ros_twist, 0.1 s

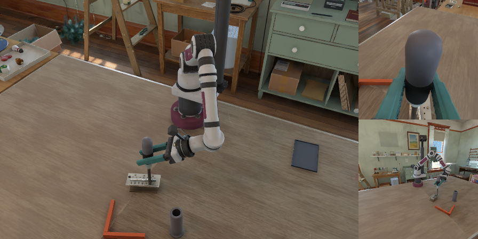R 433 35 943, 31 -85 -42, -94 -34 -1, 34. Camera 989 457 1718, -66 -34 -67, -45 89 -1

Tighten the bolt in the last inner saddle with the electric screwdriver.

twist: {linear: {x: 0.000, y: 0.000, z: 0.000}, angular: {x: 0.00, y: 0.00, z: 0.00}}
gripper: {position: 0.000}
